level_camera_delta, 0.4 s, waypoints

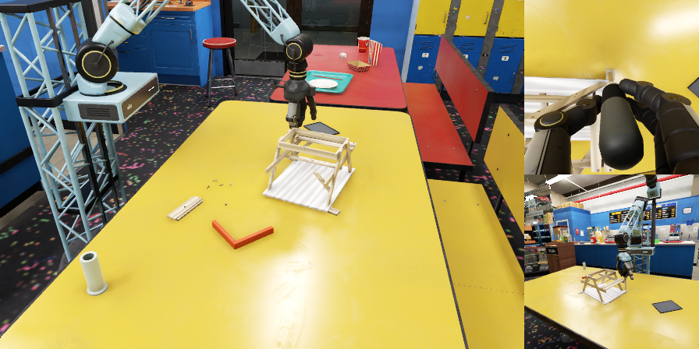R 124 576 1398, 2 100 4, 45 -5 89, 23, tips 0 -21 175, 30 19 177, 0 25 178, -30 95 176. Base. Camera 729, 0 49 87, 100 1 0

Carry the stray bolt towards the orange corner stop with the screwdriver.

R501498503500476500485t500523490i500479490m500482494 B500500500
